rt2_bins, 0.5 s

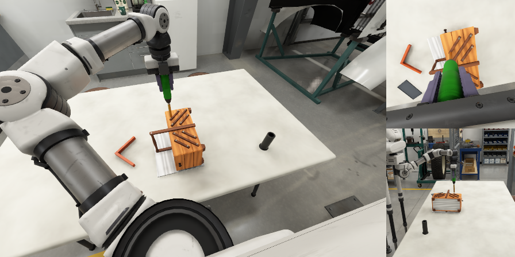R 762 -56 336, 0 0 -100, -2 -100 0, 32. Base. Head -16 49. Camera 245 -21 670, 63 -18 -76, -27 -96 0

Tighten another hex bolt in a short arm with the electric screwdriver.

0 129 129 124 128 128 128 202 128 128 128 128 128
